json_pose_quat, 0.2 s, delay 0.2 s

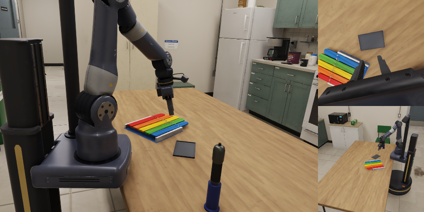R 341 227 186, 23 1 -97, -8 -100 -3, 40. Base. Camera 234 -770 522, 5 95 -30, 100 -4 4
{"arm": {"position": [0.341, 0.227, 0.186], "rotation": [0.012, -0.992, 0.043, -0.114], "gripper": 0.040}, "base": [0.000, 0.000, 0.000]}

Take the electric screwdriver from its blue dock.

{"arm": {"position": [0.365, 0.135, 0.217], "rotation": [0.000, -0.993, 0.087, -0.085], "gripper": 0.046}}
